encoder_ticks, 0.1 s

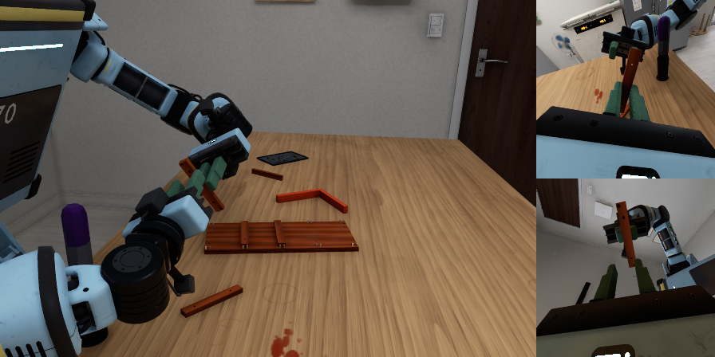R joints 43 37 -31 100 144 -58 58, 444 -94 198, 1 97 24, -86 13 -49, 30. L joints 72 36 -63 106 -72 39 -83, 454 -26 173, -1 -96 -29, -87 15 -46, 14. Torso joints 421. Base. Camera 645 -728 431, -11 94 -32, 99 12 1
2539,2468,1692,3189,3682,1389,2710,30,2867,2454,1336,3252,1232,2496,1106,14,421,0,0,2048

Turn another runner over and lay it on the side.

2595,2509,1689,3166,3646,1368,2774,30,2928,2493,1277,3280,1171,2516,1242,0,420,0,0,2048
